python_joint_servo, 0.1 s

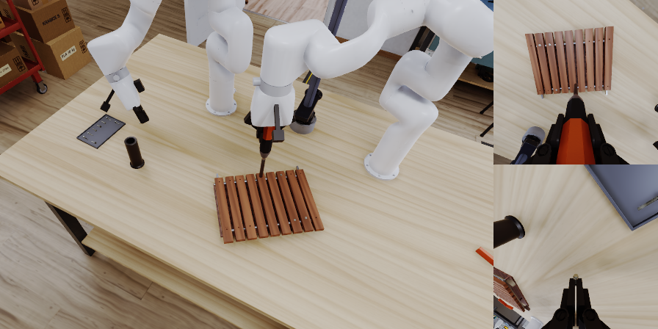R joints -26 2 -22 144 26 56 -22, 316 -516 68, 6 46 -89, -69 -62 -36, 2. L joints 32 0 17 108 0 73 -100, 374 -28 282, 0 1 -100, 52 -85 -1, 31. Camera 958 134 887, -59 -21 -78, -42 90 8
right.servo_j([-0.455, 0.038, -0.387, 2.516, 0.449, 0.973, -0.391])
right.gripper.move(0.002)
left.servo_j([0.558, 0.003, 0.295, 1.882, -0.006, 1.266, -1.740])
left.gripper.move(0.031)

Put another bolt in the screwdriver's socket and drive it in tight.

right.servo_j([-0.477, 0.013, -0.394, 2.575, 0.506, 1.058, -0.799])
right.gripper.move(0.000)
left.servo_j([0.613, 0.106, 0.348, 1.733, -0.041, 1.309, -1.668])
left.gripper.move(0.000)
